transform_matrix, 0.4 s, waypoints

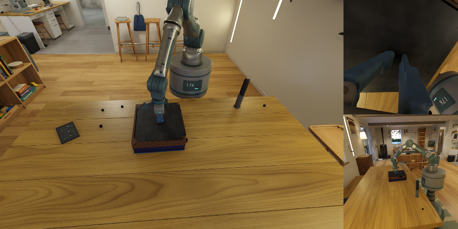R 545 -258 862, -21 1 -98, -98 -2 21, 17. Base. Camera 1202 -250 1467, -74 7 -67, 7 100 2
matrix: 0.017 -0.977 -0.210 0.545 -1.000 -0.021 0.012 -0.258 -0.016 0.210 -0.978 0.862; gripper: 0.017
base: 0.000 0.000 0.000

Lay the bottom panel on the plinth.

matrix: 0.029 -0.973 -0.227 0.544 -1.000 -0.031 0.003 -0.261 -0.010 0.227 -0.974 0.859; gripper: 0.011
